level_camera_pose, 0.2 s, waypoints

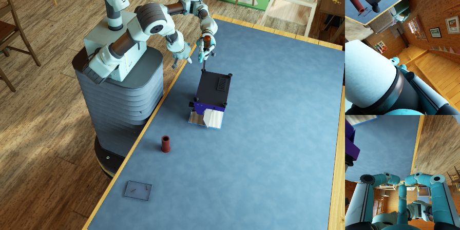R 80 1039 1209, 26 82 52, -59 -29 75, 13, tips 0 -15 132, 13 8 132, -13 8 132. L 156 920 1064, -18 2 -98, 98 -2 -18, 18, tips 0 -20 140, 11 -11 155, -13 -7 154. Base. Camera 2034, 1 79 61, 100 -1 0
R520760552526582552441471575013t500500500i500500500m500500500 L539730516482502402598498482018t500500500i500500500m500500500 B500500500

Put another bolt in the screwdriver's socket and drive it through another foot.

R520760552526582552441471575014 L539731516482502402598498482025t508485488i501509499m499508500
